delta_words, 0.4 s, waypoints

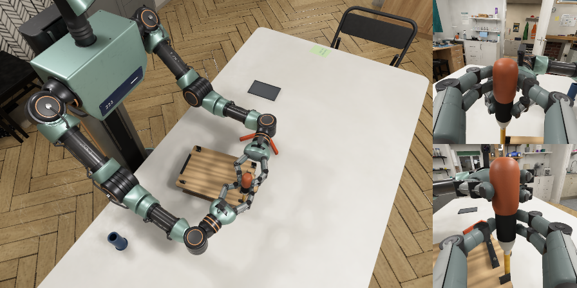R 49 882 411, 66 3 75, 75 0 -66, 22, tips 0 -18 145, 12 21 146, -12 21 147. L 56 834 416, -36 -2 -93, -93 -2 36, 27, tips 0 23 145, 12 -22 145, -12 -21 145. Base. Camera 1088, -4 83 56, 100 5 0

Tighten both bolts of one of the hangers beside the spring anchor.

R near 2 ccw 3 close 12t500500500i500500500m500500500 L up 1 away 1 ccw 2 close 15t500467483i500525490m500524490 B500500500
